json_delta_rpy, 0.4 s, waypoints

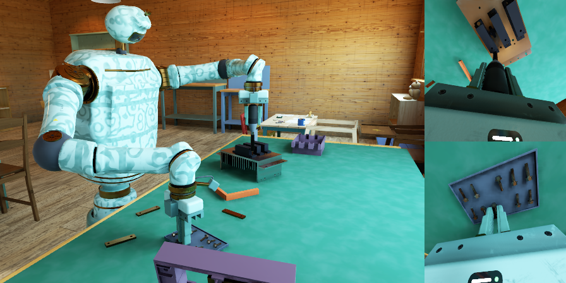R 511 -313 18, -1 0 -100, 89 -46 -1, 9. L 526 224 236, 0 0 -100, 94 35 0, 37. Base. Camera 880 -937 445, -40 88 -23, 91 41 -1

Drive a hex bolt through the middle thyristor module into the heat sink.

{"right": {"position": {"x": -0.2, "y": -0.2, "z": -1.4}, "rotation": {"roll": 0.0, "pitch": 0.0, "yaw": 0.5}, "grip": 0.00}, "left": {"position": {"x": -0.4, "y": 0.2, "z": 0.8}, "rotation": {"roll": -0.1, "pitch": 0.0, "yaw": 0.0}, "grip": 0.25}, "base": {"forward": 0.0, "left": 0.1, "turn_left": 0.0}}
